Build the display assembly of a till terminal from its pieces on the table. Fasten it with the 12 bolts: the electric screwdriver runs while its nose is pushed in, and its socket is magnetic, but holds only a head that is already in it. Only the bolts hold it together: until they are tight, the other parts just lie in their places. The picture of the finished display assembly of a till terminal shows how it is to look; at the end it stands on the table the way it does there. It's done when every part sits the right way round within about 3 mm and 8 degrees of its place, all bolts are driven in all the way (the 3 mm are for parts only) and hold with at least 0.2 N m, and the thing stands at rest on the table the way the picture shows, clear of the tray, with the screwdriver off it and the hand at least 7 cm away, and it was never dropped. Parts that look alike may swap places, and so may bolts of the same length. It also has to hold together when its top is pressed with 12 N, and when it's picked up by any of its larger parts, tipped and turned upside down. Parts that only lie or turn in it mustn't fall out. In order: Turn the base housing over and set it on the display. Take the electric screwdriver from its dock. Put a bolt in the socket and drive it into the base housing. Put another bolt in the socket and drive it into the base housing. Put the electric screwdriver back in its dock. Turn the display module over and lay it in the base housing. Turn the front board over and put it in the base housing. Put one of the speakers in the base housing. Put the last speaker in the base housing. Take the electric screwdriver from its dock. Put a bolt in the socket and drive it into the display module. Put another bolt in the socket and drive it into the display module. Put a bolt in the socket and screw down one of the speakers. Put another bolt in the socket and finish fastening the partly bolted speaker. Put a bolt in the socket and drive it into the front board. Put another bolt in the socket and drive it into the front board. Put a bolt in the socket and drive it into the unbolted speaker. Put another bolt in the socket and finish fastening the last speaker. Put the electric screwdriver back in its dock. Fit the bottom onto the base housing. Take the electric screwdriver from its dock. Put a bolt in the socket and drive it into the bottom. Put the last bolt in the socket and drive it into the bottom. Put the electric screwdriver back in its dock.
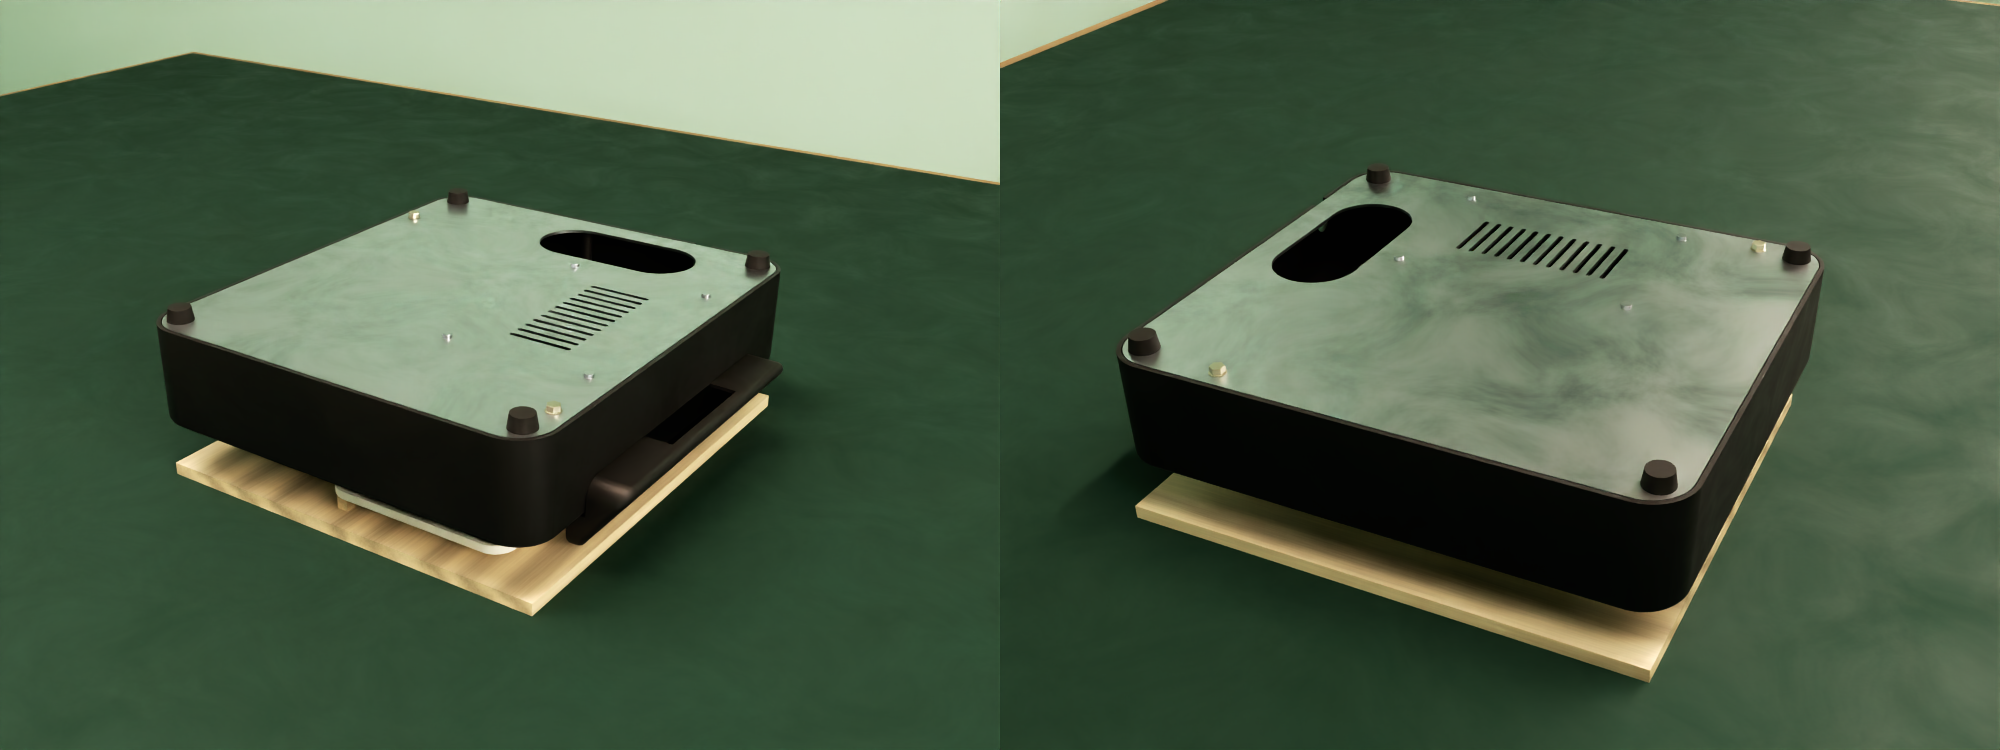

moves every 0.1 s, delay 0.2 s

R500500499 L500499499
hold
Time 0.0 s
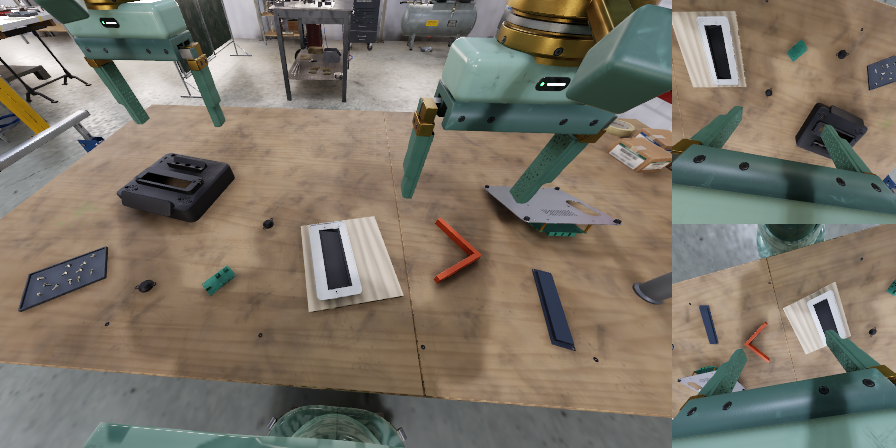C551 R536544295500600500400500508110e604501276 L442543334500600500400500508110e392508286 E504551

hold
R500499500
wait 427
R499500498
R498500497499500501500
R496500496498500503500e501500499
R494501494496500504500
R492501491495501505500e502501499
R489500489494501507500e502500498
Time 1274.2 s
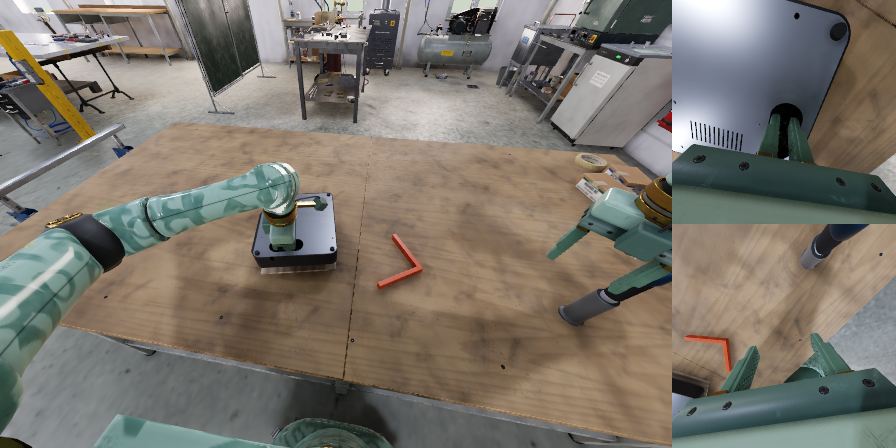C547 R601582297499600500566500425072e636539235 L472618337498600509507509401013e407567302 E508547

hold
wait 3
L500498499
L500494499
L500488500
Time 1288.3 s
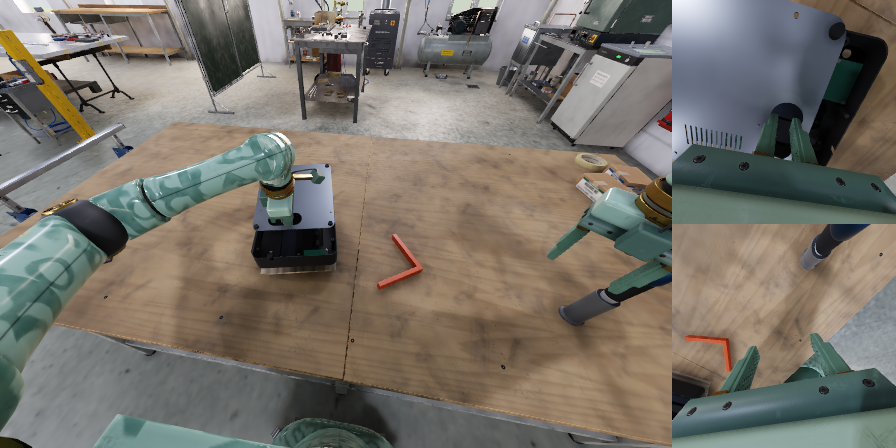C547 R601581297499600500566500425072e636539235 L471608352499598518506518402019e410562304 E508547

hold
hold
hold
hold
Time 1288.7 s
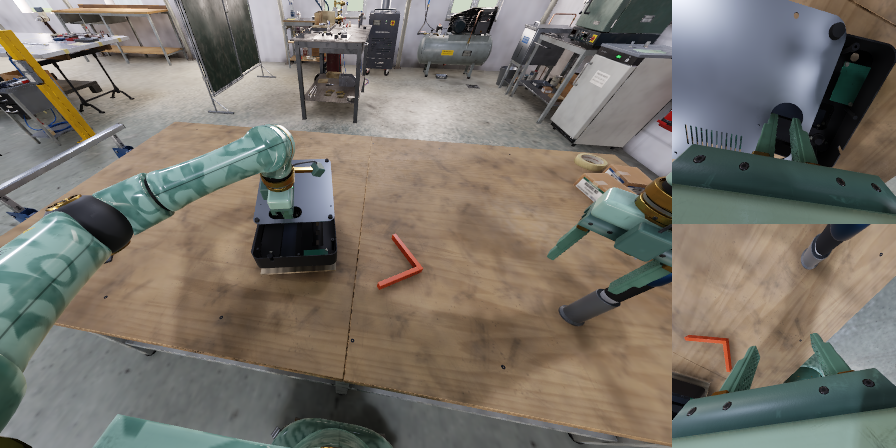C547 R601582297499600500566500425072e636539235 L471606355499598518506518402018e411562305 E508547

hold
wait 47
L500498497
L500499493
L501503485503500500500
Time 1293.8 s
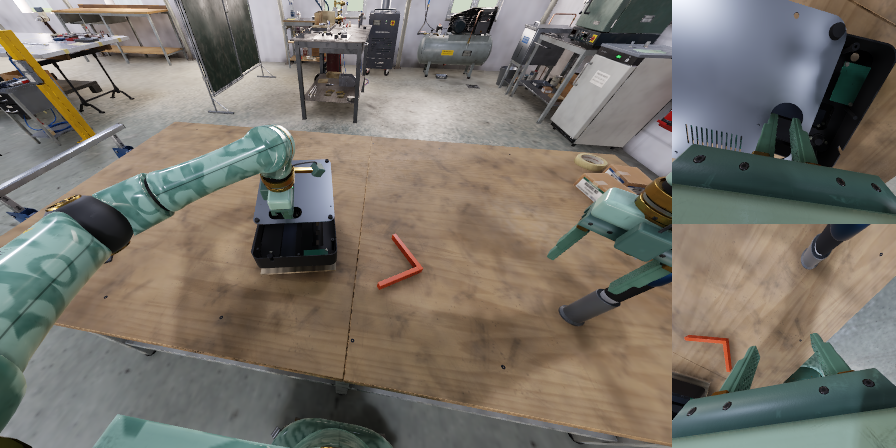C547 R601582297499600500566500425072e636539235 L471606354499598518506519402018e411562305 E508547

L502507477
L502510472
L501512470502501500500
L500513475
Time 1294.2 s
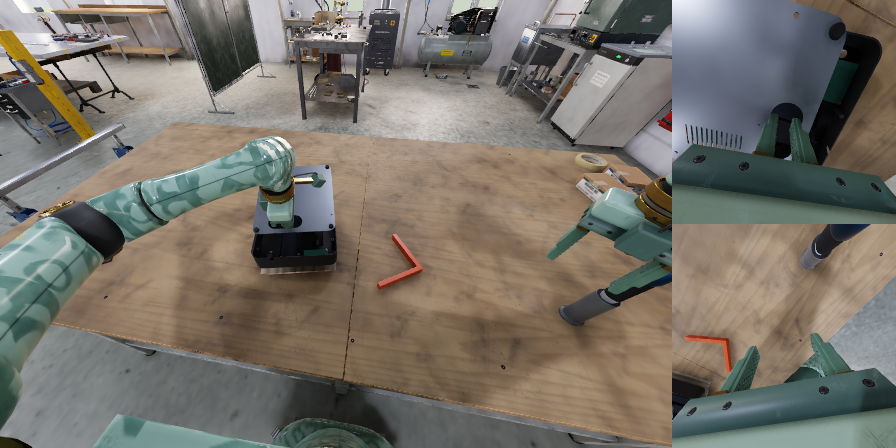C547 R601582297499600500566500425072e636539235 L471609347499598520506520402018e408563304 E508547

L500511482
L501507490
L501504495
L501501498
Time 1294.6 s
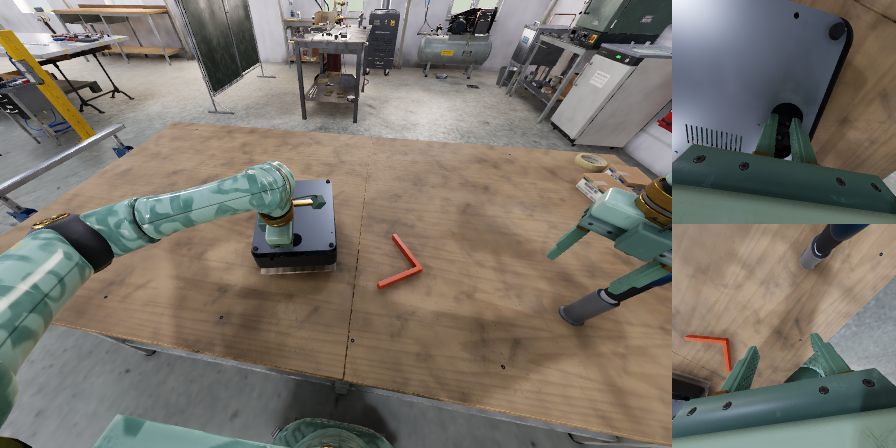C547 R601582297499600500566500425072e636539235 L471615338499598520506521402019e405566300 E508547

hold
hold
hold
hold
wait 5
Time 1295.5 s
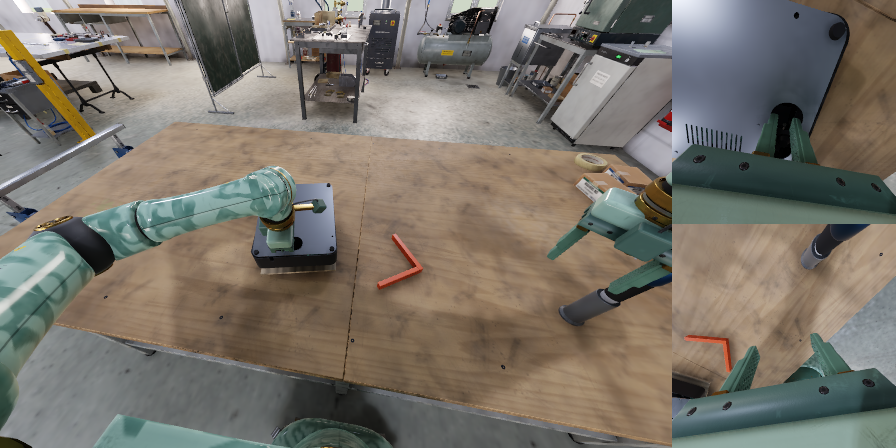C547 R601582297499600500566500425072e636539235 L472616337499598520506520402018e405567300 E508547

L500499500
L500501500
L500501499
L500501498501500500500
L500502498500500500500
L500503498499500500500
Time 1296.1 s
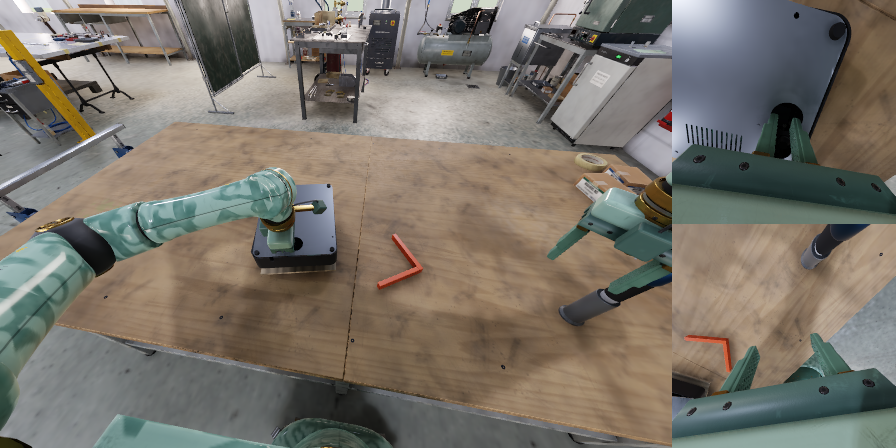C547 R601582297499600500566500425072e636539235 L472617337499598520506520402018e405568300 E508547

L501504498499500501500
L501503498499500501500
L500501498499500501500
L499501498499500501500
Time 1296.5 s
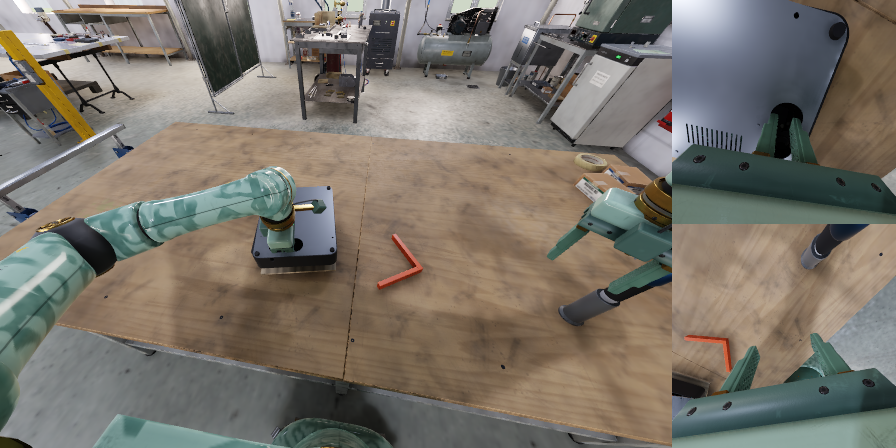C547 R601582297499600500566500425072e636539235 L472618337500599516506516402018e405568300 E508547

L498500498500500501500
L498500498500500501500
L499501498499500500500
L500501498499500500500
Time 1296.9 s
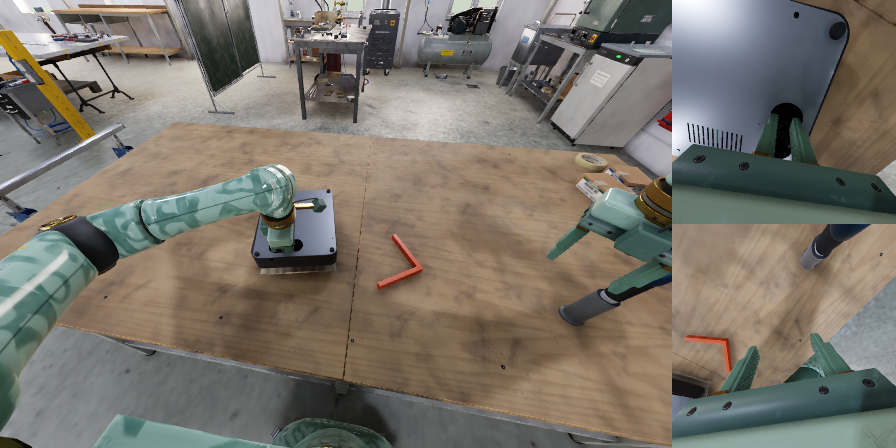C547 R601582297499600500566500425072e636539235 L472618336500599512506512401018e406568300 E508547

L501501498500500501500
L501502498500500501500
L500501498499500501500
L499501498499499500500
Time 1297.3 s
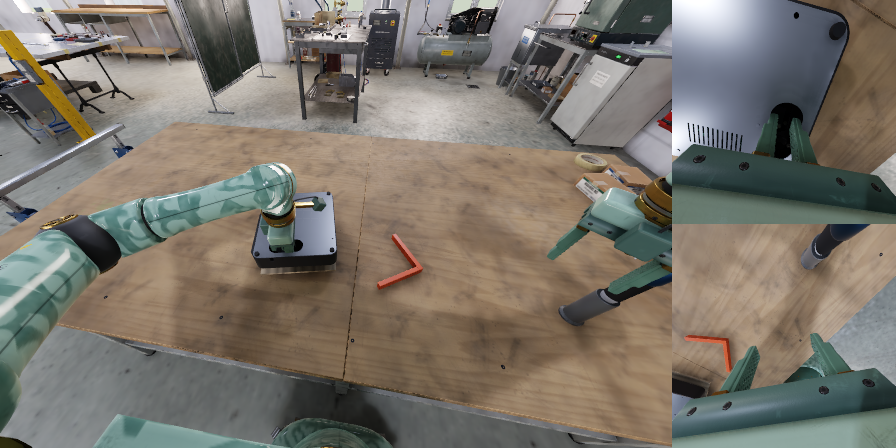C547 R601582297499600500566500425072e636539235 L472618336500600508506508401018e406567301 E508547

L498501498
L497501497500499500500
L498501498499500500500
L498501498499501500500
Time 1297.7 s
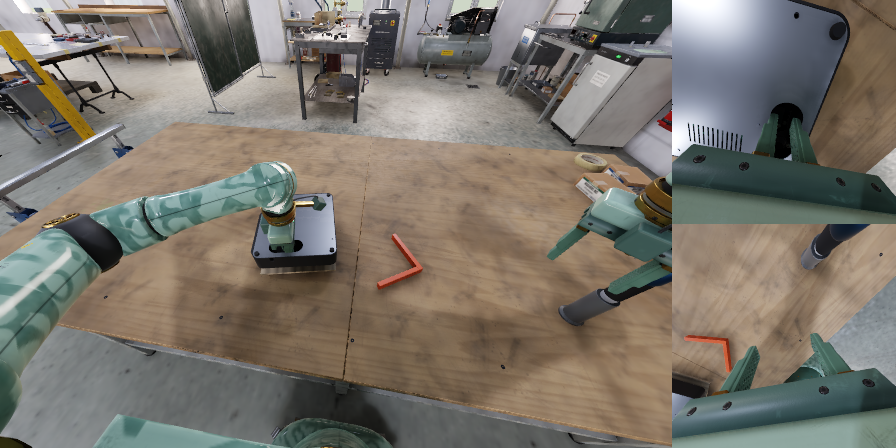C547 R601582297499600500566500425072e636539235 L471619336500600506506506400018e406567301 E508547

L499501498499502500500
hold
L500501498
L501501498
L502501498
hold
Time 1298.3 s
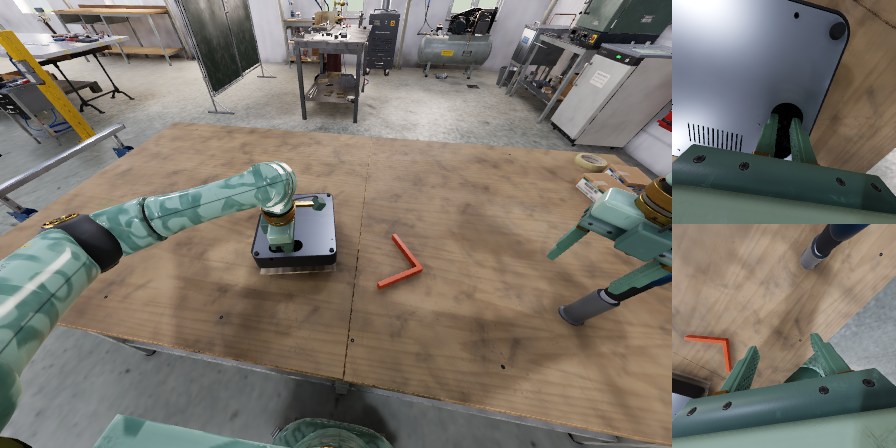C547 R601582297499600500566500425072e636539235 L472619336500600506506506400018e407567301 E508547

L502501498499500500500
hold
L501500498499499500500
hold
L500501499499500500500
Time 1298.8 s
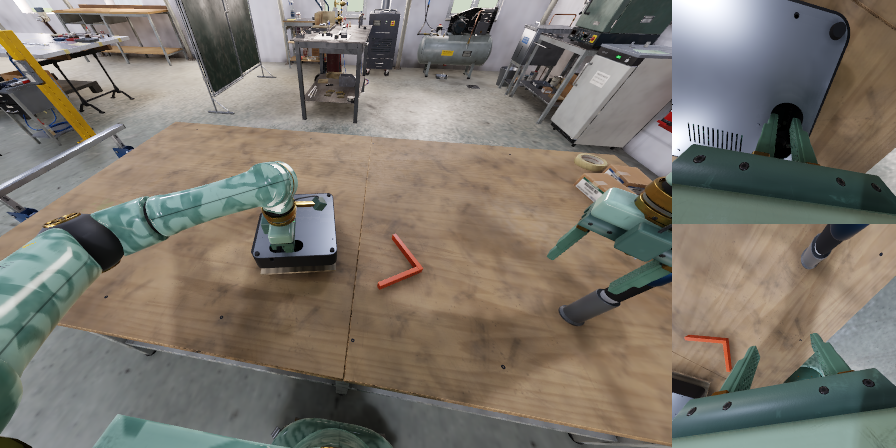C547 R601582297499600500566500425072e636539235 L472619336500600506506506400018e407567301 E508547

hold
hold
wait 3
Le498490503
hold
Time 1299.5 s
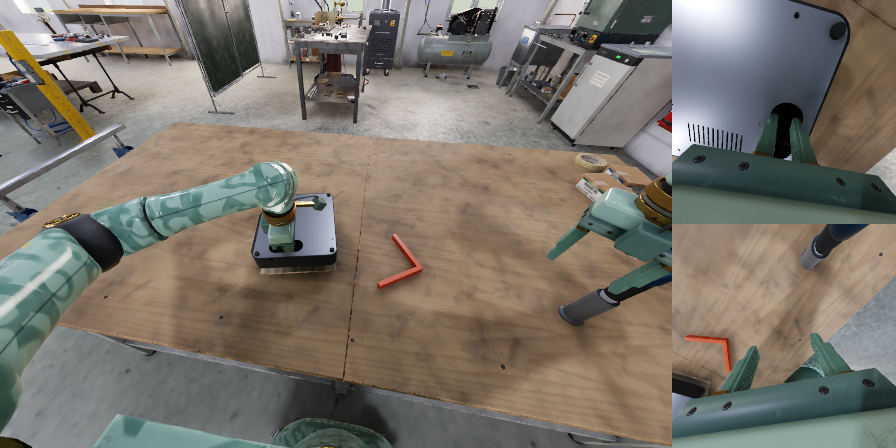C547 R601582297499600500566500425072e636539235 L472619337500600506506506400018e407567301 E508547

hold
L500501499499500500491
L500501499499500500491
L500501499499500500493
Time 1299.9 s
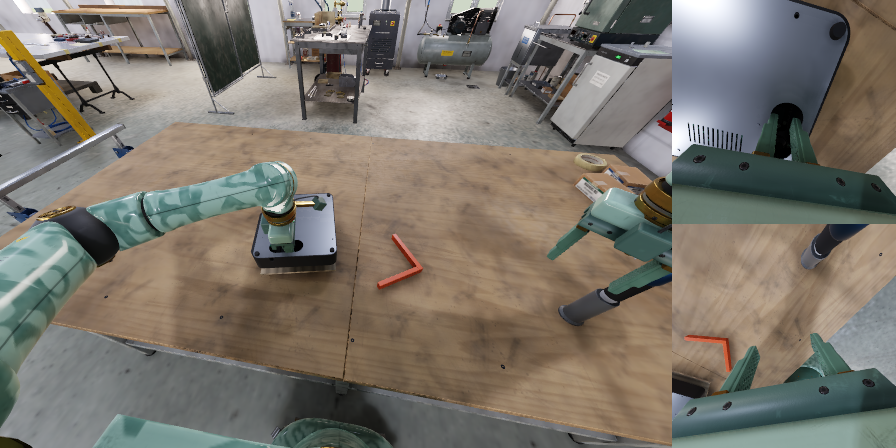C547 R601582297499600500566500425072e636539235 L472619337500600506506506400018e406565302 E508547

hold
L499499499500500500504
hold
hold
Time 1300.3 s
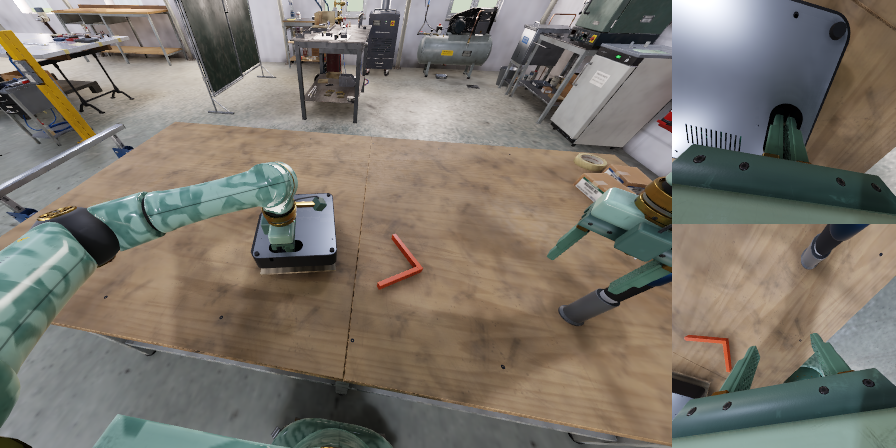C547 R601582297499600500566500425072e636539235 L472619336500600505506505400004e407565302 E508547

L500498500
L500497500
L500492500
L499486500
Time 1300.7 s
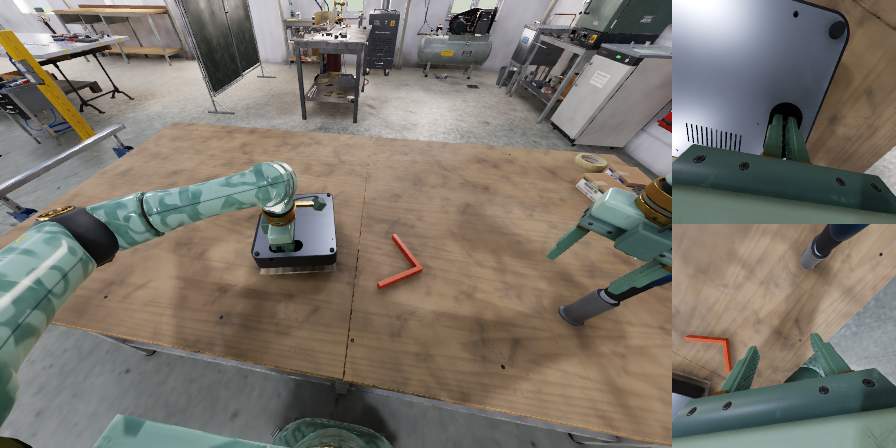C547 R601582297499600500566500425072e636539235 L472619336500600505506505400007e406565302 E508547

L498477500
L498470500
L499466500
L501466499
